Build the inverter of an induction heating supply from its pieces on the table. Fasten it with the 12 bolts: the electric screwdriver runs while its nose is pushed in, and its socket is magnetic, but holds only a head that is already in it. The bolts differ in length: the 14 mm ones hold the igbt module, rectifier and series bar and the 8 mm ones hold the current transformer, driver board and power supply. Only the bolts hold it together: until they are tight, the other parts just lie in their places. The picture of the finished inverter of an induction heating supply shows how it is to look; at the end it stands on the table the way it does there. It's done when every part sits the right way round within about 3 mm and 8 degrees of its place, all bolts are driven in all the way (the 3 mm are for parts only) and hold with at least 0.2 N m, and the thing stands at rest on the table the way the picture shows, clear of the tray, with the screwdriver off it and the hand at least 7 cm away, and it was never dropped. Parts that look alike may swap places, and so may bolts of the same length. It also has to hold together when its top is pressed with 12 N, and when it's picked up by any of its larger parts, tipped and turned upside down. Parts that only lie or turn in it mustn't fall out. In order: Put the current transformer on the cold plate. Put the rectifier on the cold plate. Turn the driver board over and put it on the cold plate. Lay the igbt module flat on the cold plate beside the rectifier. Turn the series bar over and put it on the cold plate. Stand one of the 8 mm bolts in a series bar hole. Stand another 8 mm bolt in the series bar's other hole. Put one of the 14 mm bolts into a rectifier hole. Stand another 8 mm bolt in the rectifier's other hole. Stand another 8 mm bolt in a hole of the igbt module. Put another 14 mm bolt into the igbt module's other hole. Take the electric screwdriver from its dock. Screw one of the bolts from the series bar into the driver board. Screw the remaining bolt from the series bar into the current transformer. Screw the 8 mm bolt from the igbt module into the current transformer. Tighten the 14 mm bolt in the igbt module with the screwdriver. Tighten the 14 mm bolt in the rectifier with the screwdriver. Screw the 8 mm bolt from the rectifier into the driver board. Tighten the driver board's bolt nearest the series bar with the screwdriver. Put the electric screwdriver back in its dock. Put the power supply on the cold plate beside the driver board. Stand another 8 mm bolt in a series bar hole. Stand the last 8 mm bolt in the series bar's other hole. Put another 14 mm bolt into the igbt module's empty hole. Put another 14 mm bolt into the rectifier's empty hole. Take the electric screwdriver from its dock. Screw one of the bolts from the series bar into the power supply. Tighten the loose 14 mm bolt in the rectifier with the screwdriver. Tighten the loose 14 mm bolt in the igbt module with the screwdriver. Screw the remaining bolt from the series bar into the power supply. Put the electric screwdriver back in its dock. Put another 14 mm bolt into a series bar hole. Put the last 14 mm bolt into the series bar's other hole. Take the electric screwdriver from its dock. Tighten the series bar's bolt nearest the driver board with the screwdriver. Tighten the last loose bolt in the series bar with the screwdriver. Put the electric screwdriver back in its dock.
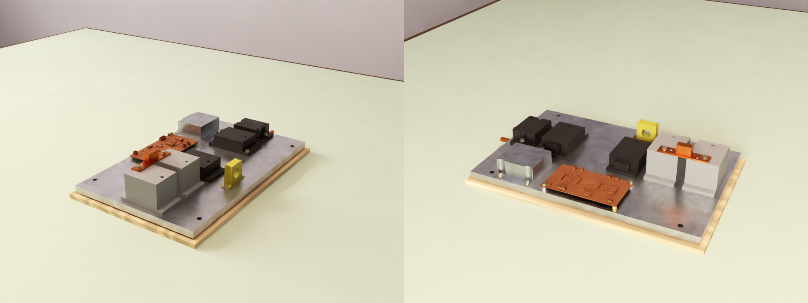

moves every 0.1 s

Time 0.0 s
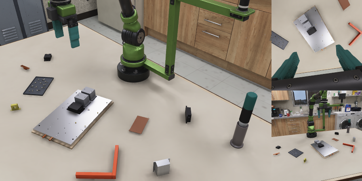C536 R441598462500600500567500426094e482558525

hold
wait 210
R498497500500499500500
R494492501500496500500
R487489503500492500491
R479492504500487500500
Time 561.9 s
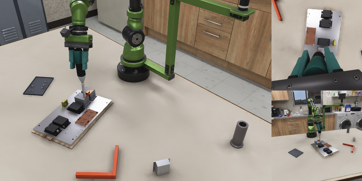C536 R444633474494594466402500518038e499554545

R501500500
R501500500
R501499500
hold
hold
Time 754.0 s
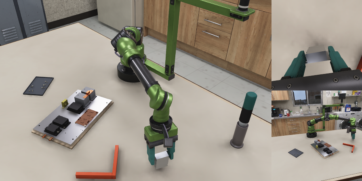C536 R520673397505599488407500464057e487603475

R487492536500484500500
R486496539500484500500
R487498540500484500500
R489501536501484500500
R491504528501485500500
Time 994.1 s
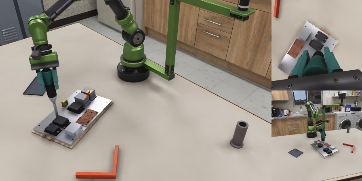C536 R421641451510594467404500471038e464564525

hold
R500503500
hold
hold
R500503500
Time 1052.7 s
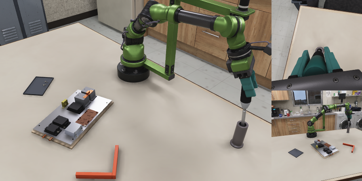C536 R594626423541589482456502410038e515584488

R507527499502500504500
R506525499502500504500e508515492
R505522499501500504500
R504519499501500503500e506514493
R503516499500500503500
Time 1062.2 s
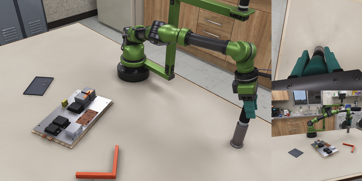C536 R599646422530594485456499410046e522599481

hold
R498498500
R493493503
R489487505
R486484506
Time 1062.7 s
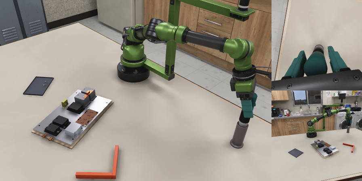C536 R596644423530594485456499410056e518596481

R484482507
R482480508
R481479509
R477481506500497501500
R472485501499493502500
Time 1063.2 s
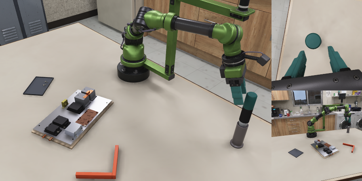C536 R586633427530594485457499410056e508587484

R467492491497488503500e479497499
R462498483496484504496
R458502480496482505500
R457502482496482505494
R457502483496482505500
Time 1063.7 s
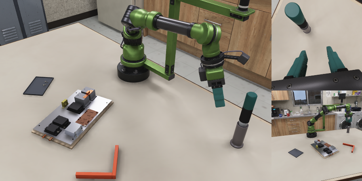C536 R565632420527595486485490402050e497586484

R457502484496482505500
R455503485496482505500e480504498
R451503486496482505495
R448503487497481505500
R446503489497482505500
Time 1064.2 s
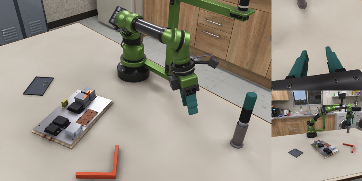C536 R540633412523597488520484403045e486587484

R445503492497482504500
R445502495497483504496e474502505
R445503497498483504500
R445504500498483504500
R444503502498484504500
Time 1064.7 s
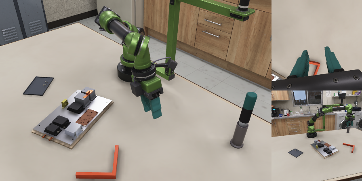C536 R510635409520598490550482415041e473588487

R444503505498484504496
R445504506498484504500
R446505508498484503500e476502513
R446505511498485503500
R447506513498485503496
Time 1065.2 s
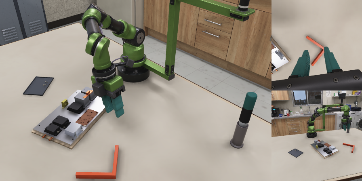C536 R480637413516598492573482434037e460588494

R447505516499485504500
R447505518499485504500e479501518
R448505521499484503500
R449506523499484503496
R450506525499485503500
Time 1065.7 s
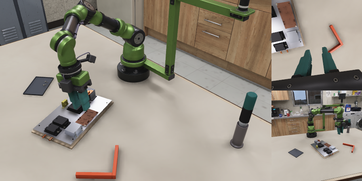C536 R452640423513599493590486459029e449587505

R452506527499485503500e482501523
R453506530499484503500
R455507532500484503496
R457507534500484503500
R459508537500484503500e486500529
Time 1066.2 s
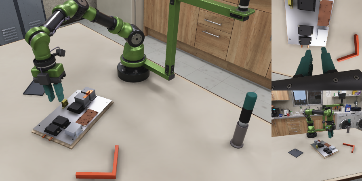C536 R427643439509599495599490487025e440587518

R461508539499484503500
R462508540500483503496
R464508541500483503500
R465510543500483503500e492501531
R467510544500482503500
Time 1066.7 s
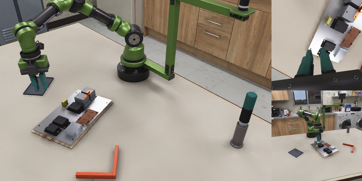C536 R407648461505600496598496518021e434586535

R469510545500482502500
R473511546501482502500e497501532
R476512547501481503503
R479513546501481503500
R481513544501481503500
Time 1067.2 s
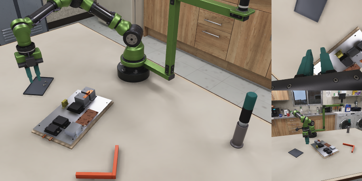C536 R393654486501600498586500550023e433587553

R485514542501481502497
R488514541501481502500e509493521
R490515539501481502500e513487515
R492515537502481503500e514486510
R493517536502481502500e515484503
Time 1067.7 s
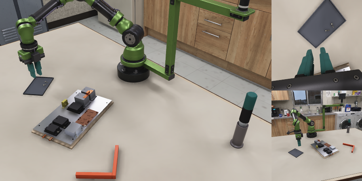C536 R386662508497600500563502578020e438583563

R494519537502482502500e515483499
R495523536502482502500e511488499
R496528533502483502500e505495500
R498530524501486501500e500499497
R500528515501490501500e497502494
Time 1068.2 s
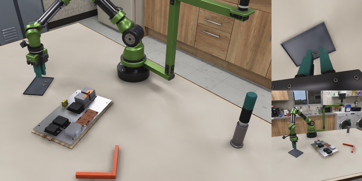C536 R384675525494600502536501593020e442578562

R500522507501495501500
R500515503e496503495
R500508501500500500500
hold
hold
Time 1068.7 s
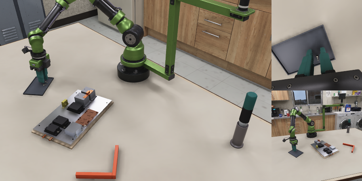C536 R384683527494600502532500595020e440579560

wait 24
R500500500500500500492
hold
hold
hold
R500501499
R500505499e499500495
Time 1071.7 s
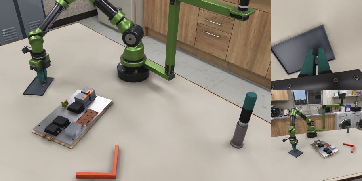C536 R384683527494600502532500595012e440580560

R499506500
hold
R500500500
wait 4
R500500500500500500488
hold
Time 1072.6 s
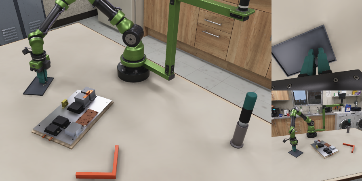C536 R384684527494600502532500595012e440580559

hold
hold
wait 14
R500496500
R501486499501501501500e509489493
R504476497502502503500e518479483
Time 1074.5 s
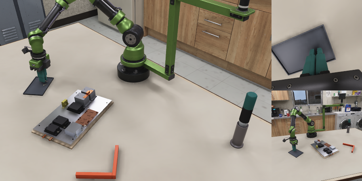C536 R384682527493600502532500595006e441578558

R510469491506503507500
R515469487509505511500e533470470
R518474485510506513500
R520480484510506513500
R522484483510507513500
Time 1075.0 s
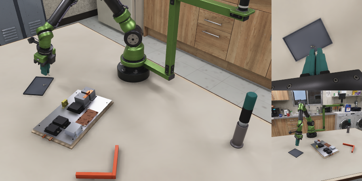C536 R392667520475595518541494591006e458564544

R524486481511507513500
R526487480511507513500
R528488478510507513500
R529489477510507513500
R530491476510506513500
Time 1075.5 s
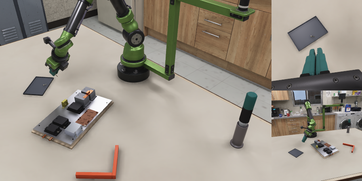C536 R406660509456581539554489583006e468561531

R531493475510506513500
R531495475511507513500
R531495475511507513500
R530496476510507513500
R529497476510507513500
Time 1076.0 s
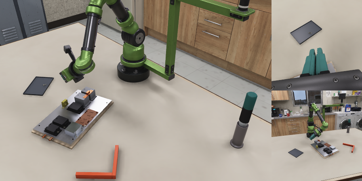C536 R423657496444559559566489574006e469567514

R528499477510507513500
R527500478511506513500
R526501479511506513500
R524502481510507513500
R521504483510507513500
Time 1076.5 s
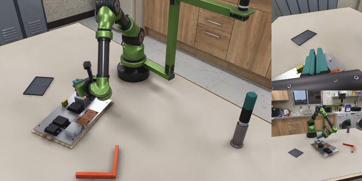C536 R437657484441532574577494563006e475580492

R518506485510506513500
R516508487510505512500e517532472
R512511492508504509500
R507513496505503506500
R502511500
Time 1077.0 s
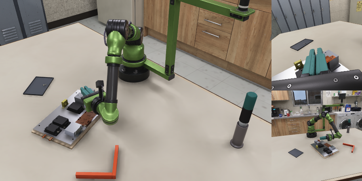C536 R445662478444509583583500556006e484596479

R499508502
hold
hold
hold
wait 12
R500501501
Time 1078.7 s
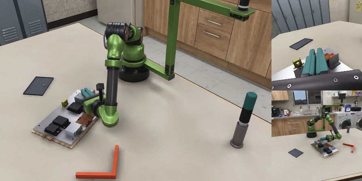C536 R445664479445509583583500556006e483597478

R500502501
R500504501
R500505500
R500506500
R500506500
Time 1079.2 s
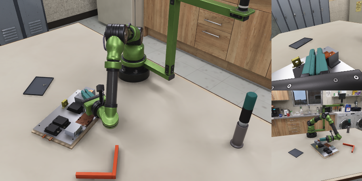C536 R445666479445509583583500556006e482599478

hold
hold
hold
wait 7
R500501499
hold
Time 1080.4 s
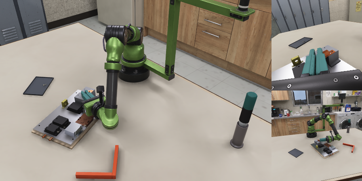C536 R444667479445508583583500555006e482600477

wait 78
R500501500499500500515
R500501500499500500507
hold
hold
hold
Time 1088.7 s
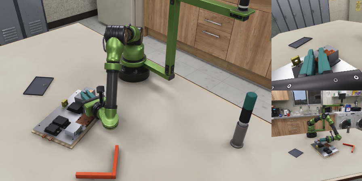C536 R444667479445509583583501555013e482600477

hold
R500496499500499500500
R500488499499498499500
R499484499497496497500
R497487501495493493500
R496492502493490491500
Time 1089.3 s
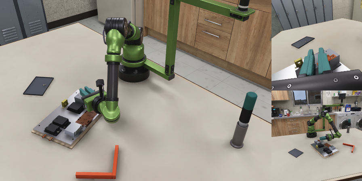C536 R444662479440515579580499561013e482592482

R494494504491489490500
R493495504491488490500
R493496504491488490500e486473528
R494497504491488490500
R493497505491487490500
